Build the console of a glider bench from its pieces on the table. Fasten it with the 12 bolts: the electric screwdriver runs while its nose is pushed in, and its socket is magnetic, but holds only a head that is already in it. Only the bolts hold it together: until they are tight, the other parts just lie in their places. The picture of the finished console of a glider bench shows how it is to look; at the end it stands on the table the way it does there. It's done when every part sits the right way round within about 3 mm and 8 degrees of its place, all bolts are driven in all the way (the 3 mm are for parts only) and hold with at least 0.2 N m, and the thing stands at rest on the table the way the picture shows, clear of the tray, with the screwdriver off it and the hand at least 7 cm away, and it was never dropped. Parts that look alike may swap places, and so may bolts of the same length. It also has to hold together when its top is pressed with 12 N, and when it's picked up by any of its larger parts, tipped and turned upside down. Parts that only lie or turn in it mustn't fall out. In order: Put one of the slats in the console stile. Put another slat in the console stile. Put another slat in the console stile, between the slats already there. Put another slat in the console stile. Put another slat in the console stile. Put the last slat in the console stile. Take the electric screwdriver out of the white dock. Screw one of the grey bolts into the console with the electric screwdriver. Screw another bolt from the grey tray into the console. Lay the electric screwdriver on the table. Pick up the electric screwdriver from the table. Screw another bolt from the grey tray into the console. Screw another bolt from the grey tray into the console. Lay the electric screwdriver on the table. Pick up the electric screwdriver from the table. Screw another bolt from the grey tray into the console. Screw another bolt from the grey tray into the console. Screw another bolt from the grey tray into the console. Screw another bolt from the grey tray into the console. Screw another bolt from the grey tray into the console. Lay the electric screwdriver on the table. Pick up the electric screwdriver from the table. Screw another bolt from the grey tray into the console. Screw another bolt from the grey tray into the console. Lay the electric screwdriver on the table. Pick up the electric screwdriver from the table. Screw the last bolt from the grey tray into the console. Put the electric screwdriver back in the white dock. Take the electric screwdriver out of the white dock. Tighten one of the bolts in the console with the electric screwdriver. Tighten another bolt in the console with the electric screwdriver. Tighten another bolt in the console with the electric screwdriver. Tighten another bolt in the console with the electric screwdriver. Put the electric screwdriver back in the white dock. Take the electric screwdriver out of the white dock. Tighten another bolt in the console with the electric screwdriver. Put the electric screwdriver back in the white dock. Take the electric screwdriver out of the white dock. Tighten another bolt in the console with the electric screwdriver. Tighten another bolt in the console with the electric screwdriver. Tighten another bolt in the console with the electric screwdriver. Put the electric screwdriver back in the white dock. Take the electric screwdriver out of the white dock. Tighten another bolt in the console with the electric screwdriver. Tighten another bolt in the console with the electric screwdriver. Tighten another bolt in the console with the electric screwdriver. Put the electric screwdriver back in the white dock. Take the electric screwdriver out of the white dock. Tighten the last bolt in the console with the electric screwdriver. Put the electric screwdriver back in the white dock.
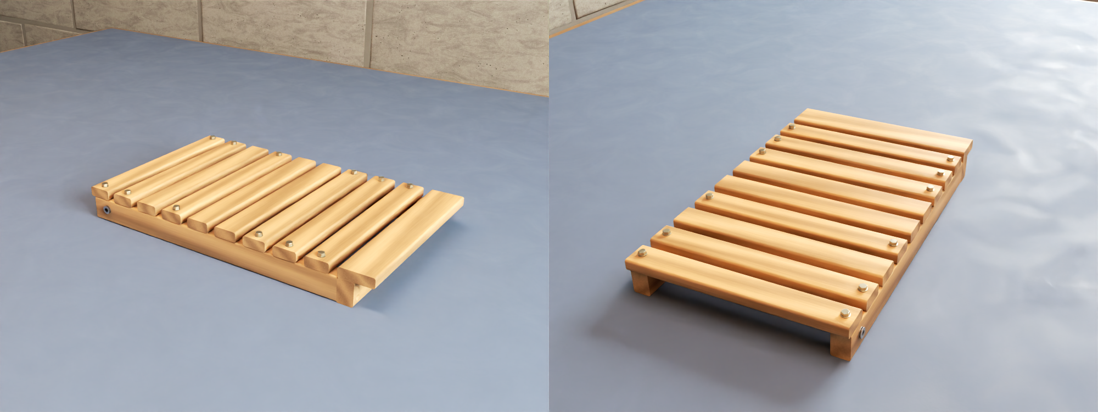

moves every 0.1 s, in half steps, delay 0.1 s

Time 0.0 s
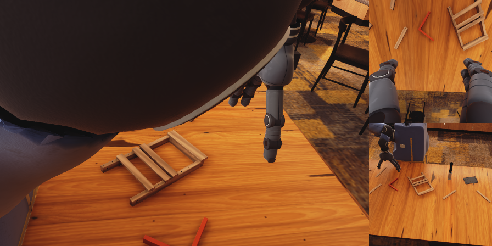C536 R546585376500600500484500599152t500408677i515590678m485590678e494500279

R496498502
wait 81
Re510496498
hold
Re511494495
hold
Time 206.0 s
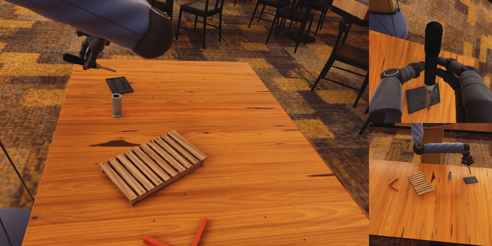C536 R410644545453587517473468591022t500478675i515523677m485522677e485562428

R493568514
R502542510
R504516505502500499500
R503502501
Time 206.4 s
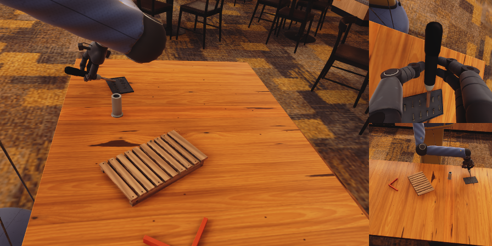C536 R409658548454587515470468590022t500478675i515523677m485522677e480567433

hold
hold
hold
hold
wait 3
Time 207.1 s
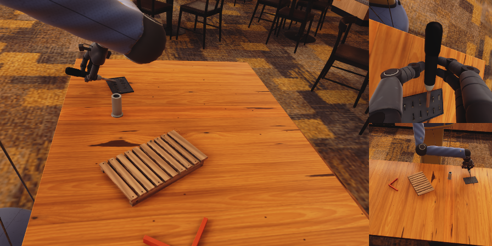C536 R410658548454587516470468590022t500478675i515523677m485522677e480567432

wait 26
R499498503
R508500509498500501500
R516500517497502503500
R520502516
R515506511
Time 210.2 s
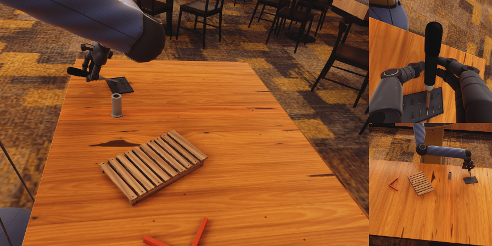C536 R412659550453587515471468590022t500478675i515523677m485522677e480567434

R509502505
hold
hold
hold
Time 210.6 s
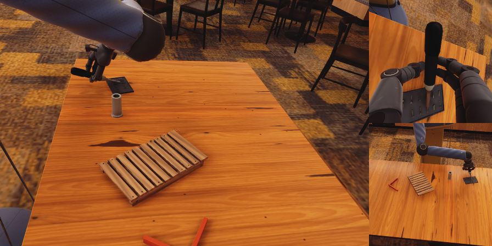C536 R414660551453587515471468590022t500478675i515523677m485522677e480567435

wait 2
R502498504
R509498507
R514498507
R513498505500498500500
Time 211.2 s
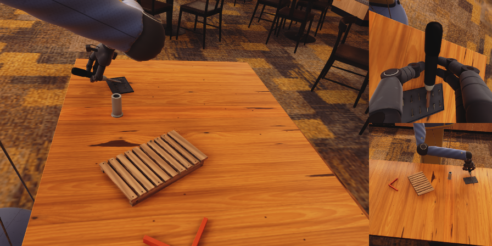C536 R416660552453587515471468590022t500478675i515523677m485522677e480566435

R508500503
R503502503
R501502502
hold
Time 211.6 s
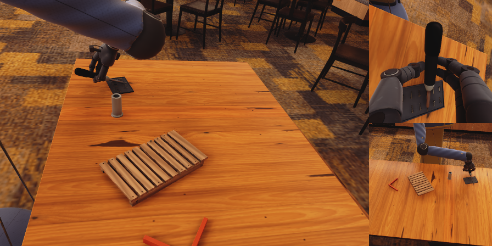C536 R418661552452587515470468590022t500478675i515523677m485522677e480566436

R498496501
hold
hold
R498496501
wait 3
R500496500
R501496502
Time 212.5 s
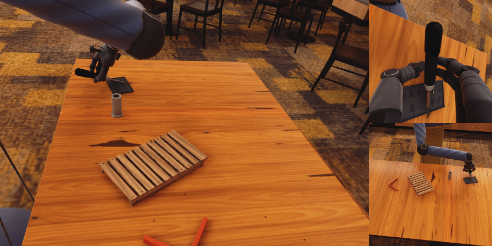C536 R418661552452587515470468590022t500478675i515523677m485522677e480566436

hold
hold
hold
hold
